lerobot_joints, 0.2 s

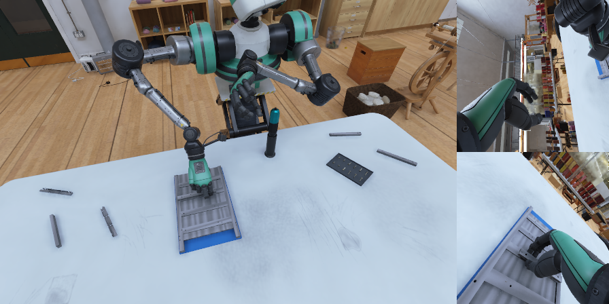R joints -52 118 30 113 42 -35 78, 517 -296 28, 1 -3 -100, 100 3 1, 10, tips 16 36 124, 23 61 125, 6 61 125, -10 43 56, -22 41 51. L joints 74 5 -70 118 -7 -92 7, 489 -116 318, 85 28 -45, -45 83 -33, 31, tips 15 -24 125, 23 -70 125, 7 -69 125, -10 -40 66, -22 -40 59. Torso joints 211. Base. Camera 994 -287 694, -69 12 -71, 22 97 -5
{"right_j1.pos": -51.8, "right_j2.pos": 118.3, "right_j3.pos": 29.9, "right_j4.pos": 113.0, "right_j5.pos": 41.6, "right_j6.pos": -35.2, "right_j7.pos": 77.8, "right_grip.pos": 10, "right_thumb_x.pos": 16.3, "right_thumb_y.pos": 36.1, "right_thumb_z.pos": 124.0, "right_index_x.pos": 23.4, "right_index_y.pos": 60.9, "right_index_z.pos": 125.5, "right_middle_x.pos": 6.4, "right_middle_y.pos": 60.8, "right_middle_z.pos": 125.1, "right_ring_x.pos": -10.0, "right_ring_y.pos": 42.9, "right_ring_z.pos": 56.5, "right_little_x.pos": -22.0, "right_little_y.pos": 41.5, "right_little_z.pos": 51.4, "left_j1.pos": 73.9, "left_j2.pos": 5.5, "left_j3.pos": -70.4, "left_j4.pos": 117.8, "left_j5.pos": -7.4, "left_j6.pos": -92.0, "left_j7.pos": 7.0, "left_grip.pos": 32, "left_thumb_x.pos": 15.1, "left_thumb_y.pos": -23.5, "left_thumb_z.pos": 124.9, "left_index_x.pos": 23.3, "left_index_y.pos": -70.1, "left_index_z.pos": 125.4, "left_middle_x.pos": 6.9, "left_middle_y.pos": -69.3, "left_middle_z.pos": 125.4, "left_ring_x.pos": -9.8, "left_ring_y.pos": -39.9, "left_ring_z.pos": 65.9, "left_little_x.pos": -21.6, "left_little_y.pos": -39.6, "left_little_z.pos": 59.4, "t1.pos": 211.2, "forward.pos": 0.0, "left.pos": 0.0, "turn_left.pos": 0.0}

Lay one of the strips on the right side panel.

{"right_j1.pos": -51.8, "right_j2.pos": 118.4, "right_j3.pos": 30.0, "right_j4.pos": 113.1, "right_j5.pos": 41.5, "right_j6.pos": -35.4, "right_j7.pos": 77.9, "right_grip.pos": 0, "right_thumb_x.pos": 16.8, "right_thumb_y.pos": 41.6, "right_thumb_z.pos": 121.9, "right_index_x.pos": 23.0, "right_index_y.pos": 58.5, "right_index_z.pos": 124.5, "right_middle_x.pos": 6.4, "right_middle_y.pos": 58.4, "right_middle_z.pos": 124.2, "right_ring_x.pos": -10.1, "right_ring_y.pos": 42.9, "right_ring_z.pos": 57.0, "right_little_x.pos": -21.8, "right_little_y.pos": 41.0, "right_little_z.pos": 52.0, "left_j1.pos": 70.7, "left_j2.pos": 10.4, "left_j3.pos": -64.9, "left_j4.pos": 122.5, "left_j5.pos": -1.8, "left_j6.pos": -93.1, "left_j7.pos": 6.7, "left_grip.pos": 32, "left_thumb_x.pos": 15.3, "left_thumb_y.pos": -23.5, "left_thumb_z.pos": 124.9, "left_index_x.pos": 23.3, "left_index_y.pos": -70.1, "left_index_z.pos": 125.4, "left_middle_x.pos": 6.9, "left_middle_y.pos": -69.4, "left_middle_z.pos": 125.3, "left_ring_x.pos": -9.9, "left_ring_y.pos": -39.8, "left_ring_z.pos": 65.9, "left_little_x.pos": -21.9, "left_little_y.pos": -39.7, "left_little_z.pos": 58.9, "t1.pos": 211.2, "forward.pos": 0.0, "left.pos": 0.0, "turn_left.pos": 0.0}
